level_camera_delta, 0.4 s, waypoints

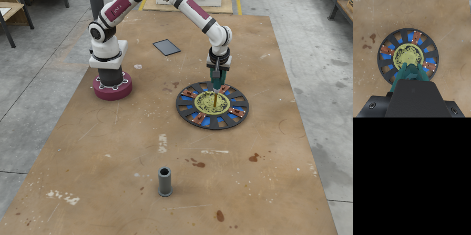R 161 655 892, 10 94 33, 96 0 -29, 28. Camera 1563, 0 69 72, 100 0 0

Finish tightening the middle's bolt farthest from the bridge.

R500500487511501500473
